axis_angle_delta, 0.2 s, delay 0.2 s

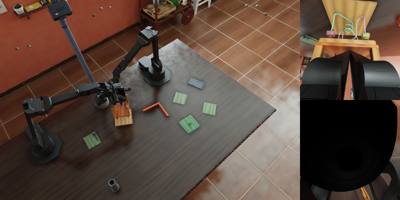R 218 76 242, 22 61 -76, 94 -34 0, 36. L 173 69 119, 65 -37 -66, 51 86 1, 0. Camera 941 -272 1317, -46 34 -82, 63 77 -3

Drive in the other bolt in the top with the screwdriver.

right position: 0.0 0.1 0.3; rotation: -0.83 0.16 -0.54 0.7; gripper: 3.1
left position: 0.0 0.0 0.0; rotation: 0.61 0.76 -0.22 0.1
